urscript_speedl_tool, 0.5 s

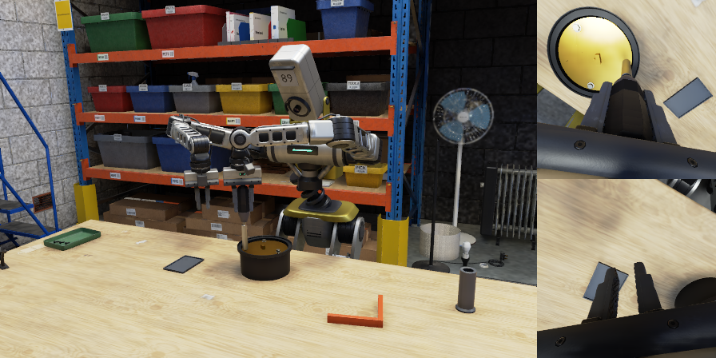R -234 439 1511, 1 100 0, 98 -1 22, 19. L -85 393 1324, 0 100 0, -100 0 -9, 34. Base. Camera 602, -1 23 97, 100 3 0

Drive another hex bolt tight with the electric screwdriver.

speedl(in_tool([0.000, 0.000, 0.000, 0.00, 0.00, 0.00]), a=5) # right
rq_move(210) # right
speedl(in_tool([0.001, -0.001, 0.004, 0.00, 0.00, 0.00]), a=5) # left
rq_move(200) # left
set_base([0.000, 0.000, 0.000])
